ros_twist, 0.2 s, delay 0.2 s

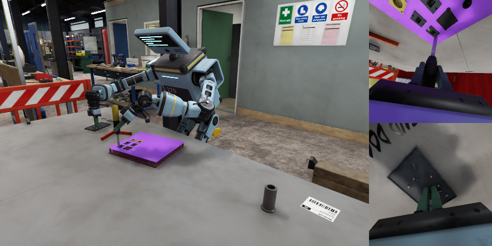R 604 -269 17, 0 0 -100, 14 99 0, 7. L 687 185 138, 51 -49 -71, 69 73 0, 30. Base. Camera 1184 1174 523, -66 -68 -32, -71 70 0

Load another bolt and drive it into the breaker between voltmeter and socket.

right_twist: {linear: {x: -0.002, y: 0.000, z: -0.002}, angular: {x: 0.00, y: 0.00, z: 0.00}}
right_gripper: {position: 0.008}
left_twist: {linear: {x: 0.000, y: 0.000, z: 0.000}, angular: {x: 0.00, y: 0.00, z: 0.00}}
left_gripper: {position: 0.000}
cmd_vel: {linear: {x: 0.000, y: 0.000}, angular: {z: 0.00}}
